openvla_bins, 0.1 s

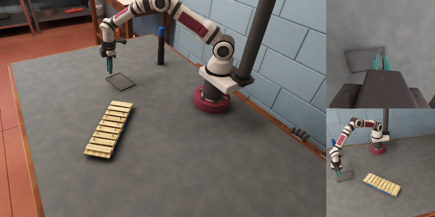R -279 -199 1164, -14 68 72, -52 -67 53, 11. Camera 685, 4 -75 -66

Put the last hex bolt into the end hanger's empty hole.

129 130 134 130 124 122 35
